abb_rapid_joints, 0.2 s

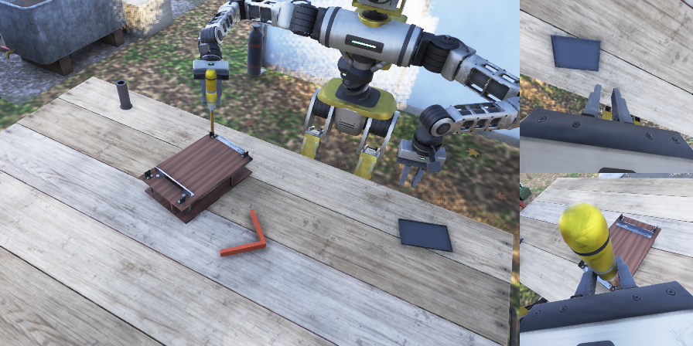R joints 114 110 -116 122 101 -42 -26, 402 -374 232, 68 40 -61, 51 -86 1, 33. L joints 87 62 -88 115 -92 90 63, 398 261 178, 1 0 -100, 18 -98 0, 20. Torso joints 405. Base. Camera 1273 182 921, -66 -28 -70, -44 90 6
T_ROB_R: MoveAbsJ [114.1,109.9,-116.0,122.1,101.4,-42.2,-25.9], vmax, fine, tool0;
T_ROB_R: g_MoveTo 33.2;
T_ROB_L: MoveAbsJ [86.6,62.4,-88.2,115.0,-92.3,89.5,62.8], vmax, fine, tool0;
T_ROB_L: g_MoveTo 20.2;
Set_torso [404.6];
Set_base [0.0,0.0,0.0];

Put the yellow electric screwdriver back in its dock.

T_ROB_R: MoveAbsJ [114.3,109.9,-114.6,122.4,101.7,-43.4,-25.3], vmax, fine, tool0;
T_ROB_R: g_MoveTo 23.7;
T_ROB_L: MoveAbsJ [86.6,62.4,-88.2,115.1,-92.3,89.5,62.8], vmax, fine, tool0;
